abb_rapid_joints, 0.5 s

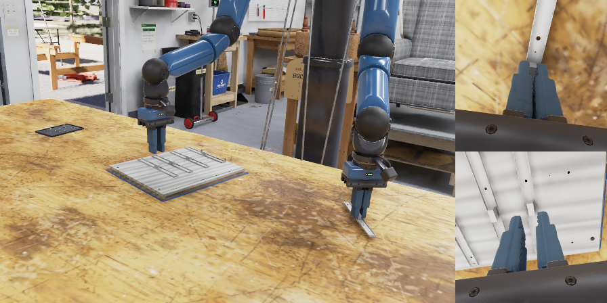R joints 4 19 59 1 -78 97, 534 -240 838, 0 1 -100, 98 -19 0, 17. L joints 19 9 62 0 -71 -160, 445 343 784, 0 0 -100, 62 -78 0, 7. Torso joints 832. Base. Camera 1425 594 1244, -79 -52 -32, -56 83 5
T_ROB_R: MoveAbsJ [3.5,18.8,58.9,0.8,-77.9,97.4], vmax, fine, tool0;
T_ROB_R: g_MoveTo 16.8;
T_ROB_L: MoveAbsJ [19.1,9.5,61.9,-0.2,-71.1,-160.5], vmax, fine, tool0;
T_ROB_L: g_MoveTo 6.8;
Set_torso [832.0];
Set_base [0.0,0.0,0.0];

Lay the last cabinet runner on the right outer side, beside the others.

T_ROB_R: MoveAbsJ [3.5,18.9,58.8,0.8,-77.8,97.4], vmax, fine, tool0;
T_ROB_L: MoveAbsJ [19.2,7.2,71.1,-0.2,-78.2,-160.6], vmax, fine, tool0;
T_ROB_L: g_MoveTo 0.0;
